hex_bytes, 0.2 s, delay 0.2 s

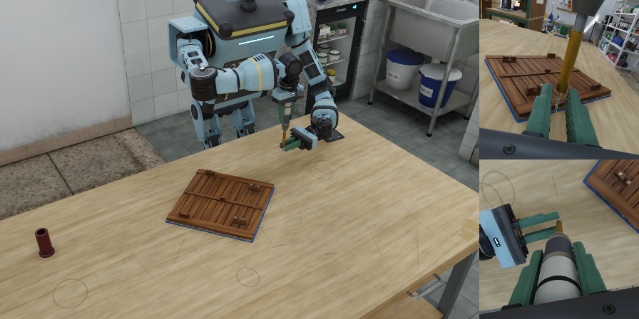R 194 881 1549, 1 100 -1, -82 0 -57, 31. L 202 1014 1552, -80 6 -59, -59 0 80, 16. Base. Camera 1143, 1 57 82, 100 -3 0

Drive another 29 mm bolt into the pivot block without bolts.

800800800800800800FCB8077FE7DF800800800E48800800800
